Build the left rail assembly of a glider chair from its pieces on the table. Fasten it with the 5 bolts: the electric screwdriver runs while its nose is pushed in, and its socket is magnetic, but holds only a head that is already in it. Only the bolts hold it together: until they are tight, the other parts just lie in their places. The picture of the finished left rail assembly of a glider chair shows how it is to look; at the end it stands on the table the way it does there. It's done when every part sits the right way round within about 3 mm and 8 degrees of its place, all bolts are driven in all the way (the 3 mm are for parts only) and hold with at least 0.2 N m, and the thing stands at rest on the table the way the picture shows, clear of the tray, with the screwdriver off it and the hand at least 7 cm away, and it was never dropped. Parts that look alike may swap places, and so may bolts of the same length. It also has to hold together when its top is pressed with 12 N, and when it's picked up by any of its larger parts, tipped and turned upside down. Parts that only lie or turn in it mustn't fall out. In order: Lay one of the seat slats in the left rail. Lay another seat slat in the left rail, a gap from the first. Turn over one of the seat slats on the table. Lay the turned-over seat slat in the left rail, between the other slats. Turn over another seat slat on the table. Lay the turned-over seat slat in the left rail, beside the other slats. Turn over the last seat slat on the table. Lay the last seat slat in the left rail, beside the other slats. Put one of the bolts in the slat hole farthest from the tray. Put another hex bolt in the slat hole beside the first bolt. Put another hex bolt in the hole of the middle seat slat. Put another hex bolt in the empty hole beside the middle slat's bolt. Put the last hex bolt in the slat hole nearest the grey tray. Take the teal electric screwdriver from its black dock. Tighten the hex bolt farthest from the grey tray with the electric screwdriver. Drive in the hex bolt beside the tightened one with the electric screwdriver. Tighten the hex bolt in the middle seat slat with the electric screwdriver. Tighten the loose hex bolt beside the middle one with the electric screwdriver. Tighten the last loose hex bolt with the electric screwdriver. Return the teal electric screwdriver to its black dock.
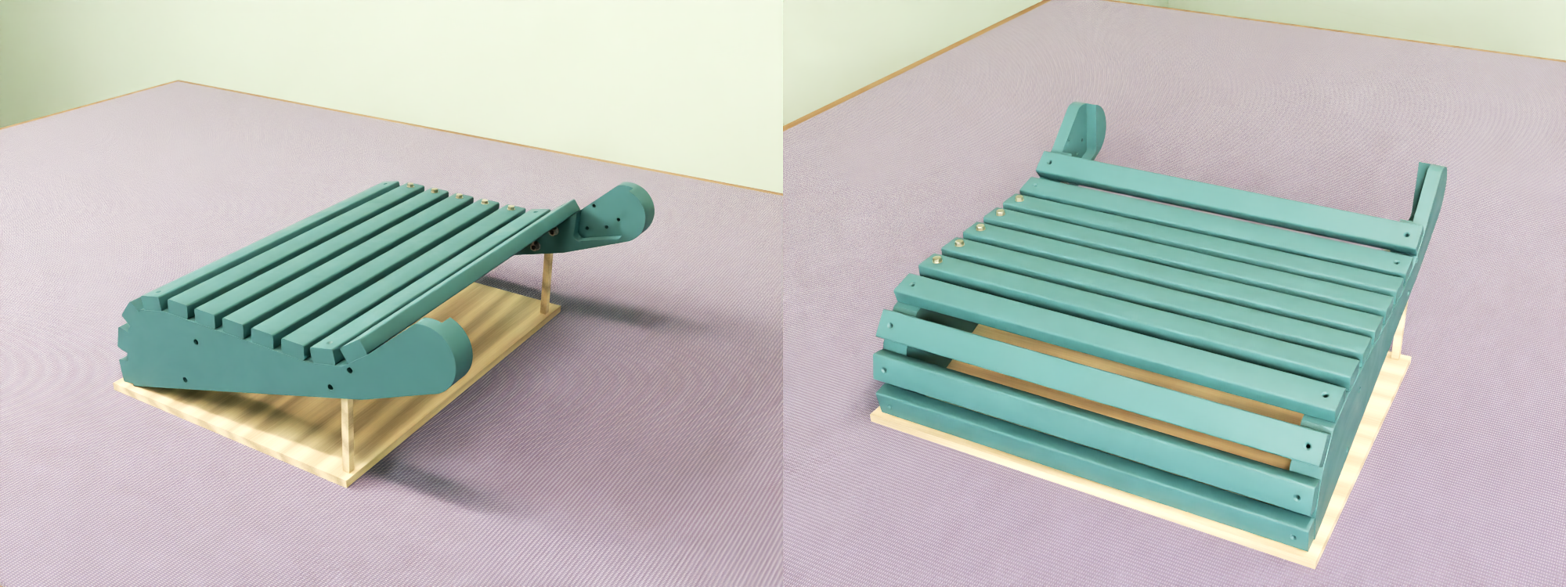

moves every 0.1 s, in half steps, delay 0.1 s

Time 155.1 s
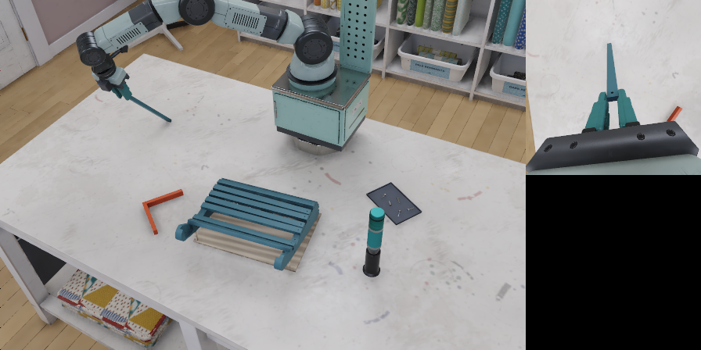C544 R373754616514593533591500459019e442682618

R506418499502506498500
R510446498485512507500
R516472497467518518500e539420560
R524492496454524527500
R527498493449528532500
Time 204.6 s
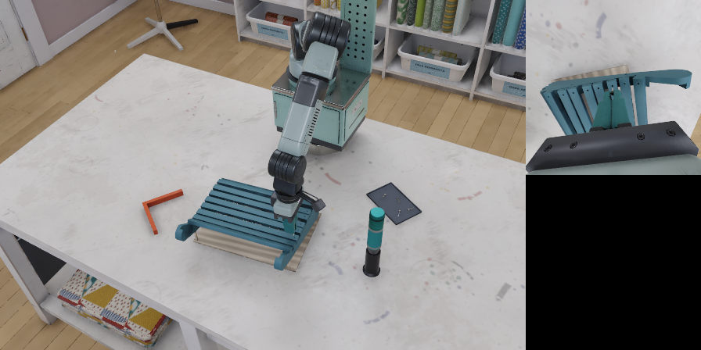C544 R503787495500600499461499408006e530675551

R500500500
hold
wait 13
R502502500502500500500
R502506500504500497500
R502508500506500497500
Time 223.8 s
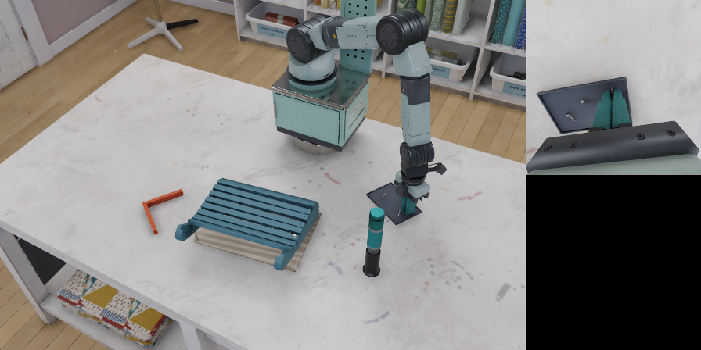C544 R590816534501600500548499412006e578683566

R462460493500508500500
R437454489500516500500
R418450486500520500500
R410450484500522500500
R407450482500522500500
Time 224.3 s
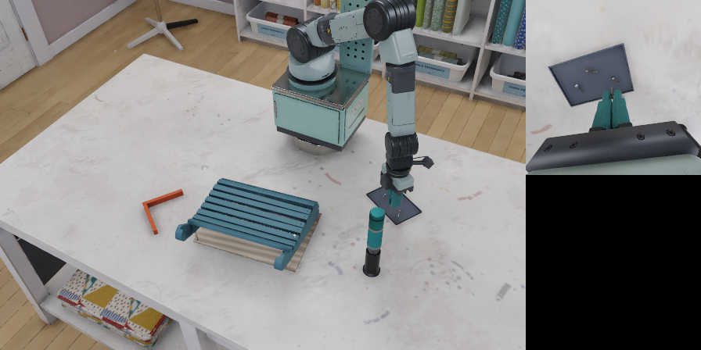C544 R574803531501600499536499407006e566671566

R407454482500522500500
R403458483502524502500
R400462483502524502500
R401468483500524500500
R399470481500524500500
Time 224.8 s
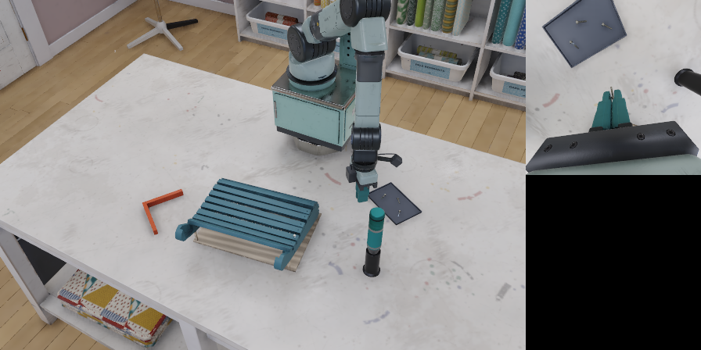C544 R551793527501600500518499402006e554663566

R399476481500524500500
R395478478500524500500
R395480480500524502500
R399482479500524502500
R395488480500526500500
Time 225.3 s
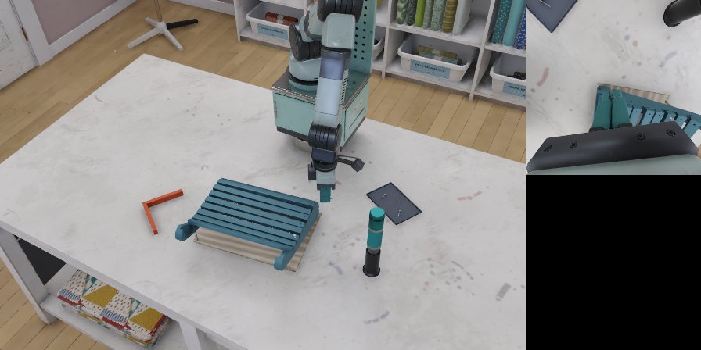C544 R524787522500600500496500400006e538659564

R397494482500526500500
R397500480500524500500
R395506478500524500500
R399510479500524500500
R405512482500524502500
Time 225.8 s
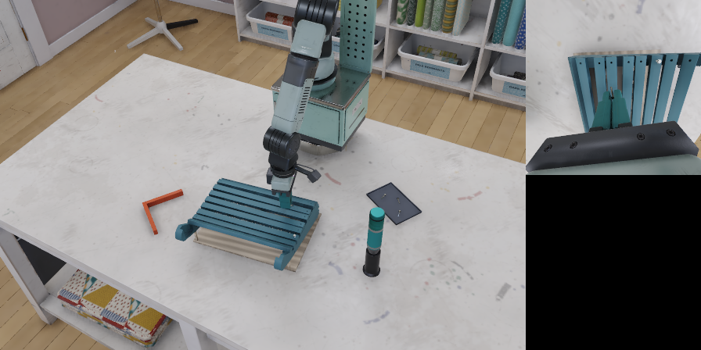C544 R494787516501600500472500404006e521664558

R424514485500518502500
R447518489498512500500
R471522495498508500500
R489520498
R498512500
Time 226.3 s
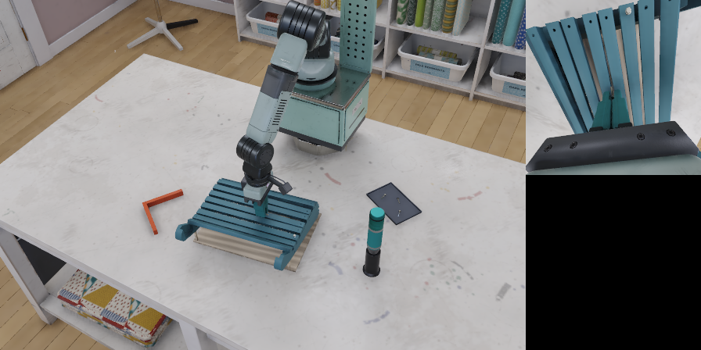C544 R482792514500600499461499408006e515669555

hold
R500500500
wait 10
R500504500
R500506500
R500506500
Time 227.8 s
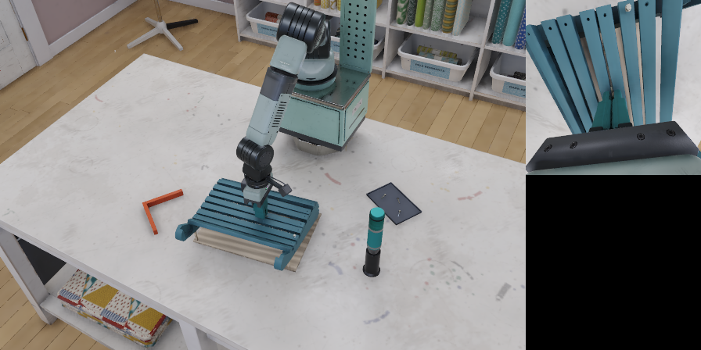C544 R482793514500600499462499408006e514670554

R500504500
R500504500
R500502500500500500507
hold
hold
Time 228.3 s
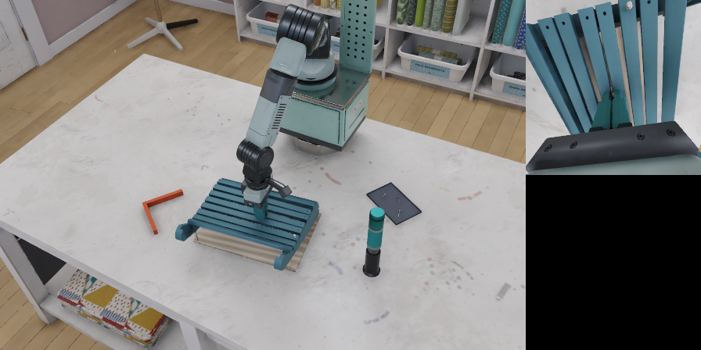C544 R482794514500600499462499408009e514671554

hold
hold
hold
R498500500
R491500504
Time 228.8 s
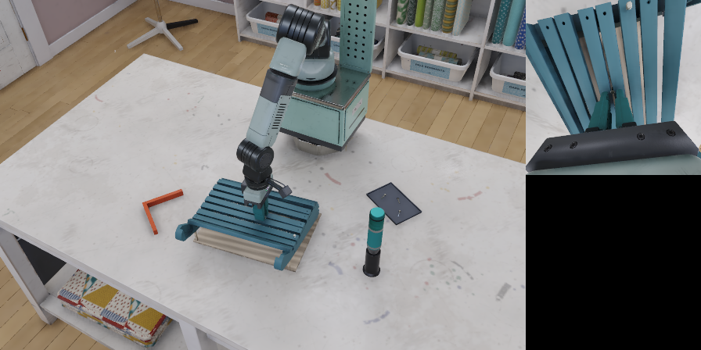C544 R482794514500600499462499408013e514671554

R489500506
R492500503
hold
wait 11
R502500500
R504500499
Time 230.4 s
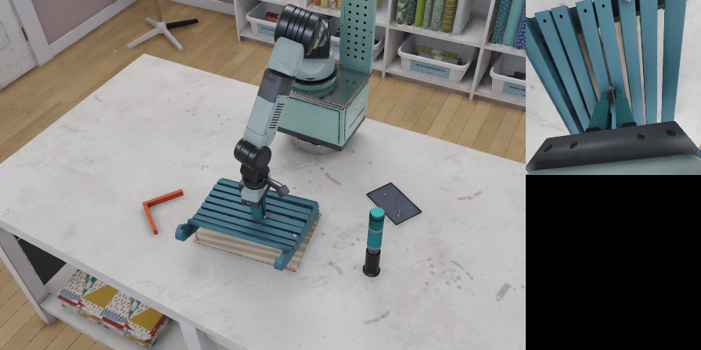C544 R480794515500600499462499408013e513671554

R506500497
R508500497
R508500497
R508500497
hold
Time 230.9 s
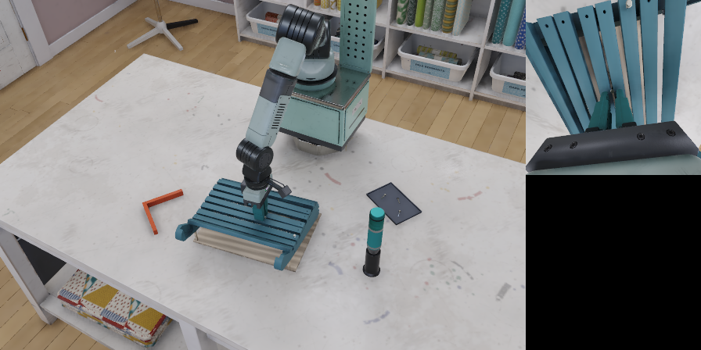C544 R482794514500600499462499408013e514671554

R502500500500500500487
hold
hold
hold
hold
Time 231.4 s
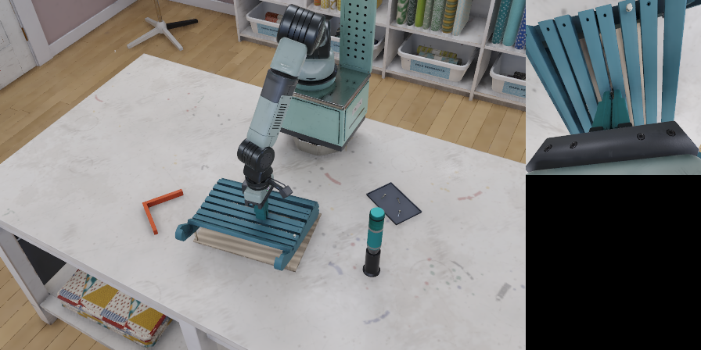C544 R482794514500600499462499408005e514671554

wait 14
R500496500
R500488500
R500474500
R500462500
R513464494
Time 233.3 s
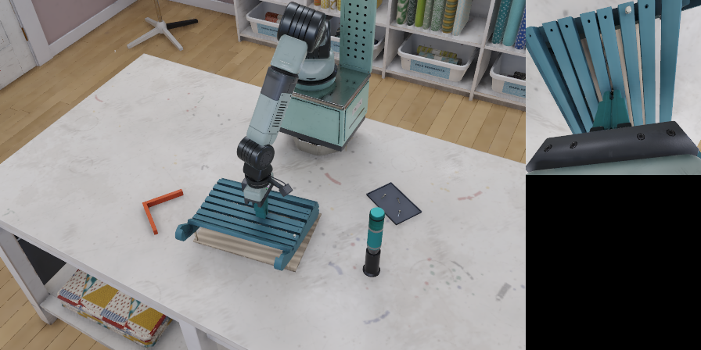C544 R482790514500600499461499408005e515668556

R532478484
R556492470
R574498458
R579498455
R576500460
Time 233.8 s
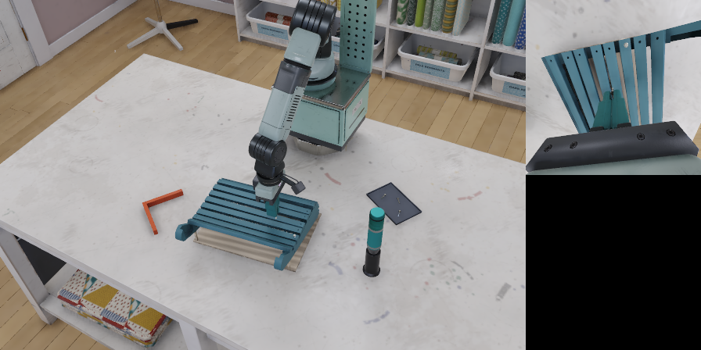C544 R493786508500600499462499408005e523667556

R558504469
R531510482
R513510492
R504504497
hold
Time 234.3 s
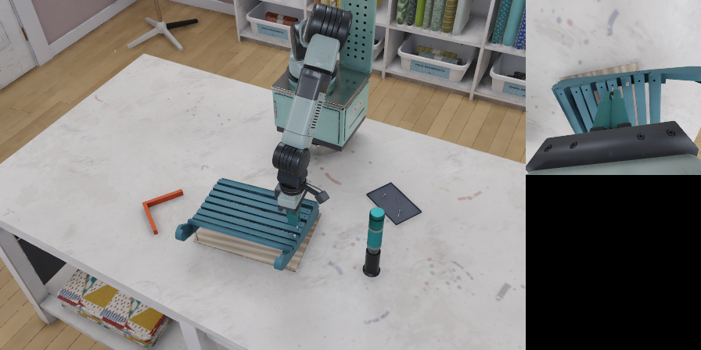C544 R505787502500600499462499408005e531671554

hold
hold
Re492498499
hold
hold
hold
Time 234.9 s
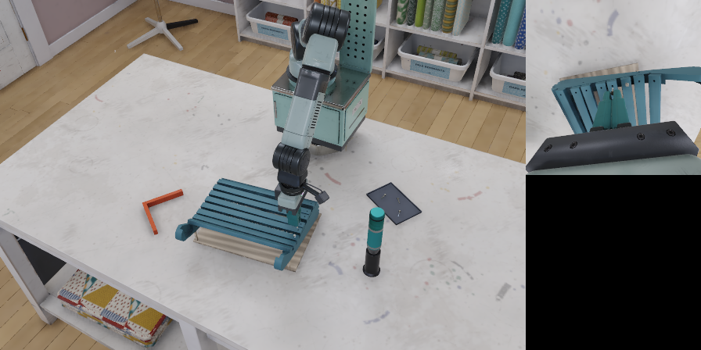C544 R505787502500600499462499408005e530670554

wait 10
R502502500502500500500
R502504500504500497500
R502506500506500497500
R500506500506500497500
R500508498504500499500
R500506500
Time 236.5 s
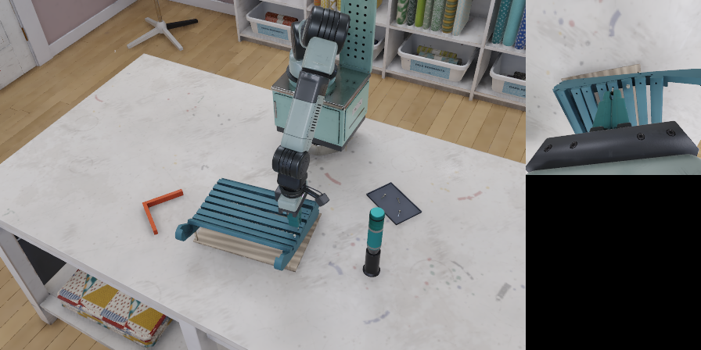C544 R506788501501600502462503408005e529672553

R500506500
R500504500
R500504500
R500506500
R500508500
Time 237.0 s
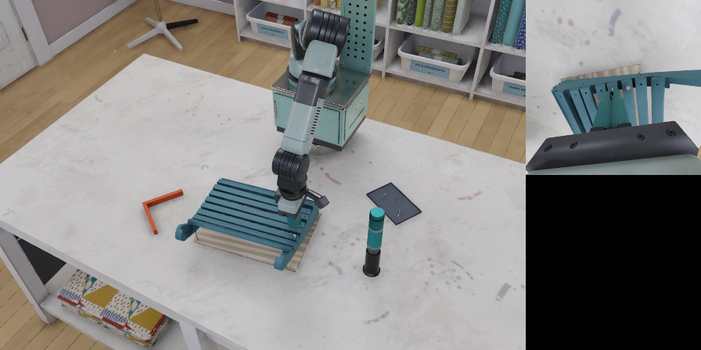C544 R505790501501600503462503408005e529673552

R500508500
R500506500
R500506500
R500506500
hold
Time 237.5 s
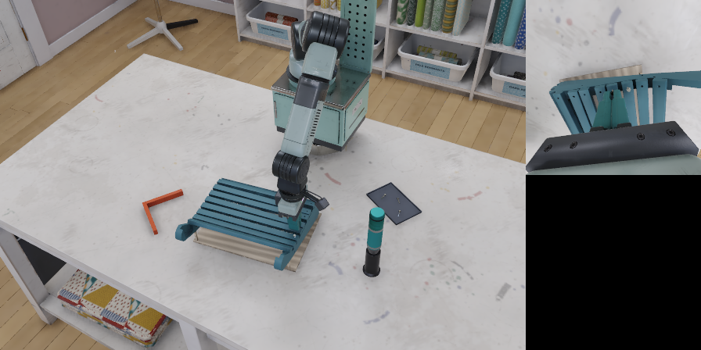C544 R505791501501600503462503408005e529674551

R500502500
hold
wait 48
R500500500500500500515
R500500500500500500506
hold
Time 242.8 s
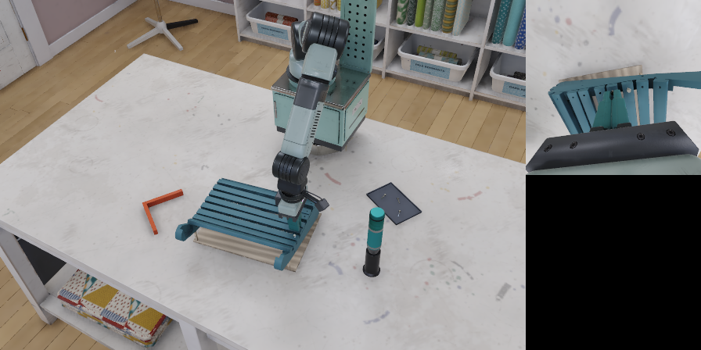C544 R505792501501600503462503408009e529675551

hold
hold
hold
hold
hold
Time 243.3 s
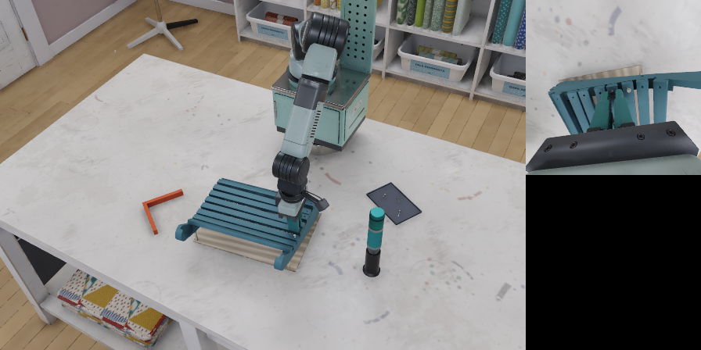C544 R505792501501600503462503408011e529675551

R500494500
R500482500
R503476504500494500505
R507480507500484500500
R517488513500470500500
R526496518500454500497
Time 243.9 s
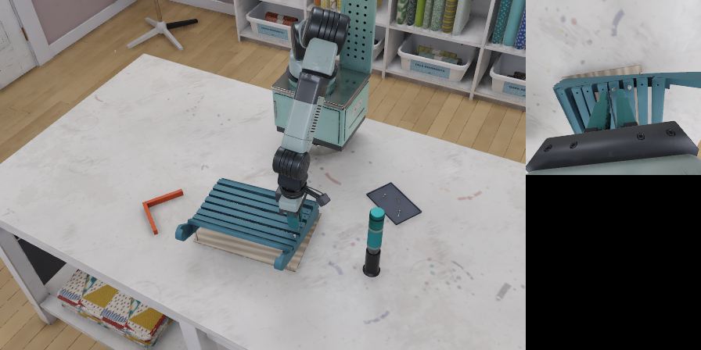C544 R506788502501600503466503406016e529672553

R535500524500440500500
R535500526500434500500
R537500528500432500500
R537500528500432500500
R539502527500432500500
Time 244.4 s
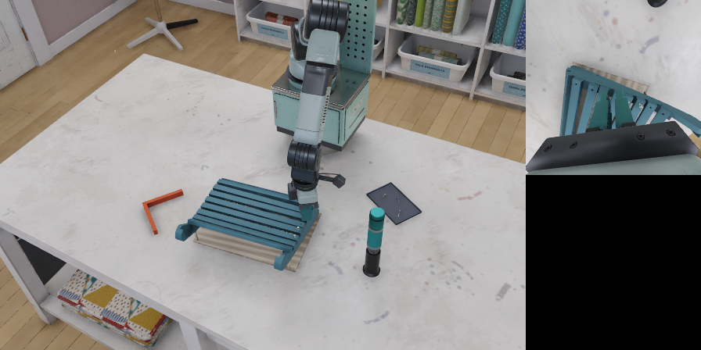C544 R516788509499600503524503403013e530665557

R537502528500434500500
R537502528500432500500
R537502528500434498500
R537504528500434498500
R537506528500432500500
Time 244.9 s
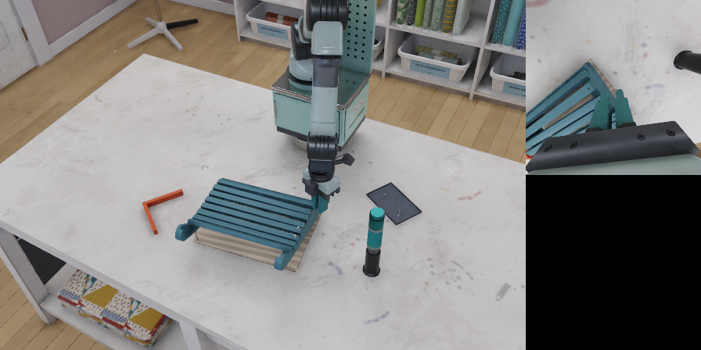C544 R525788516498600501575502434013e530661561

R539506527500432500500
R540506529500432500500
R536506528500434500500
R537508528502434498500
R537508528502434498500
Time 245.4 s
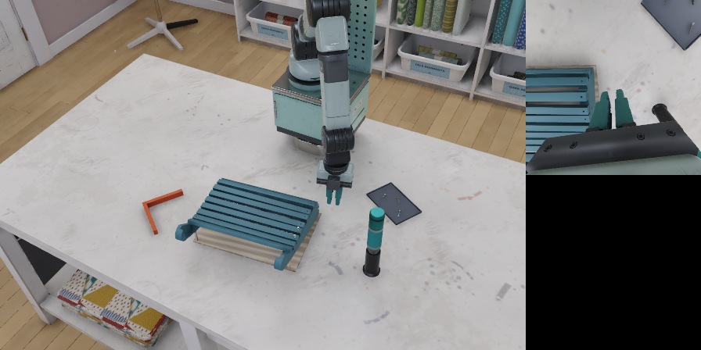C544 R535790524498600500599502490013e531660562

R537508528500432500500
R539510527500432500500
R541510527500432500500
R537510528500434500500
R540510529500432498500
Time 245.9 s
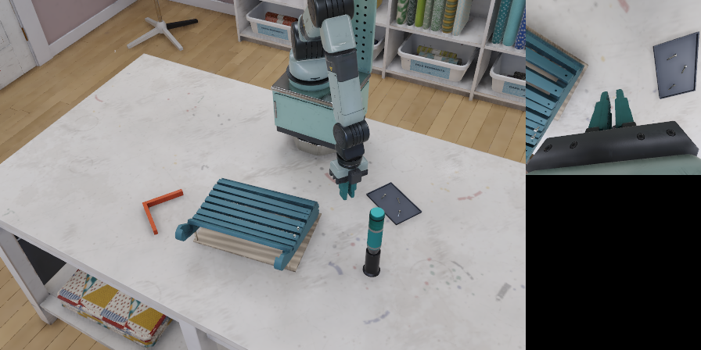C544 R546792531498600499587502549013e534659563

R538510530502432500500
R537512528502434500500
R537512528502434500500
R537512528500434500500
R537514528500432500500
